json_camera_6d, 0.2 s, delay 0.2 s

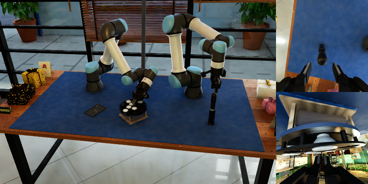R -21 66 1911, -50 80 -33, 75 21 -63, 6. L 482 -26 1699, 3 87 50, -7 -50 86, 55. Camera 1867, -4 -87 -49
{"right": {"position": [-0.021, 0.066, 1.911], "rotation": [0.439, 0.560, 0.702, 0.746, 0.207, -0.633], "gripper": 0.006}, "left": {"position": [0.482, -0.026, 1.699], "rotation": [-0.997, 0.062, -0.044, -0.069, -0.497, 0.865], "gripper": 0.055}}

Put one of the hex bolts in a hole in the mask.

{"right": {"position": [-0.021, 0.068, 1.912], "rotation": [0.440, 0.561, 0.701, 0.746, 0.206, -0.633], "gripper": 0.000}, "left": {"position": [0.482, -0.026, 1.699], "rotation": [-0.997, 0.063, -0.044, -0.069, -0.497, 0.865], "gripper": 0.055}}
